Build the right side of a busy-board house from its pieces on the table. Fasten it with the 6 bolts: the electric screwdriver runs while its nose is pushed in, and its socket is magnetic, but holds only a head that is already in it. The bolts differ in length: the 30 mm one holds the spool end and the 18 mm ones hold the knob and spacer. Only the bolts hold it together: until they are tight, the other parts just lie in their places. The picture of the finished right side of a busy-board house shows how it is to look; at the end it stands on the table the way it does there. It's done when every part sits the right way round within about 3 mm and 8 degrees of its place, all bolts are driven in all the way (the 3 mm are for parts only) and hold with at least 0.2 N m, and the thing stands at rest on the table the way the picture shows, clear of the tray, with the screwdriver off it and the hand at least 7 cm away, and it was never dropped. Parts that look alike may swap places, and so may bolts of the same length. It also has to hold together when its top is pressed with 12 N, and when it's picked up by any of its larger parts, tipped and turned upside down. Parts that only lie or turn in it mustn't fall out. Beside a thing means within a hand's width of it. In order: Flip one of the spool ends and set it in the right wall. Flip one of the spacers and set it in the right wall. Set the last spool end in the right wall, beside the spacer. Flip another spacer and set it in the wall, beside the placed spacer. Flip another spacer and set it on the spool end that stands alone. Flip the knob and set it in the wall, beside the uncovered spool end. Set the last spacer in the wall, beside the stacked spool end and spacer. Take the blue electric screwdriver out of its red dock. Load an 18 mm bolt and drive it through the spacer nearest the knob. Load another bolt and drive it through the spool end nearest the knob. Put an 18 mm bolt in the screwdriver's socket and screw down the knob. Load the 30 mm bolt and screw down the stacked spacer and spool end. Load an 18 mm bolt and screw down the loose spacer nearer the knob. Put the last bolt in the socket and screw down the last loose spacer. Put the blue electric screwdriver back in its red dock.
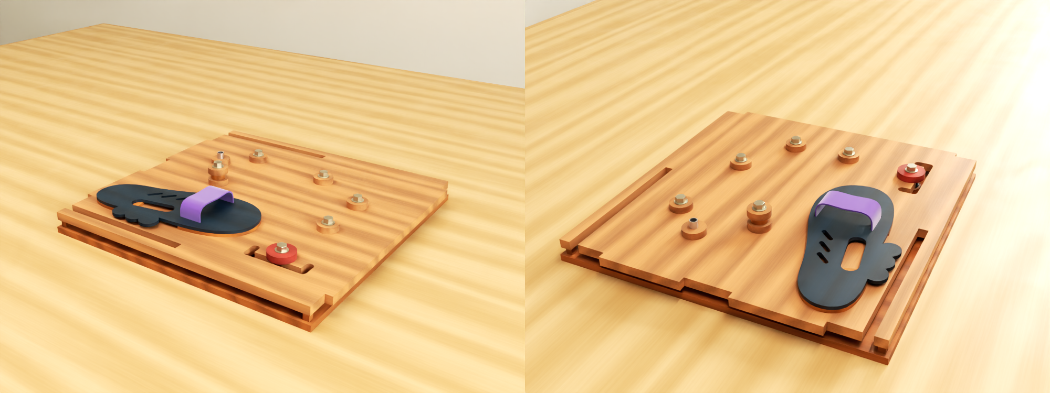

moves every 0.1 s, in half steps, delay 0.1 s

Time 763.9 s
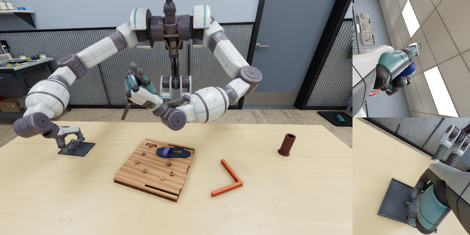C532 R364635399500600500530500595002t524542633i527574636m509554593e348551476 L457531383453427550548526584000t587383598i531458588m507458572e585566441

R500510500
R500508500
R500506502
R500508502
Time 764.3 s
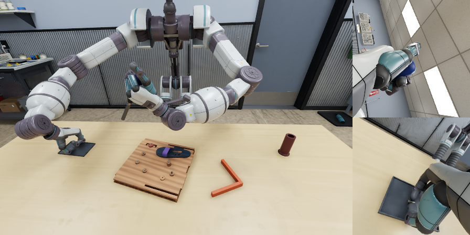C532 R364637399500600500530500595002t524542633i527574635m509554593e349552476 L457531383453427550548526584000t587383598i531458588m507458572e585566441

R500510500i500501500
R498512500
hold
R500502498t500500501i499501502
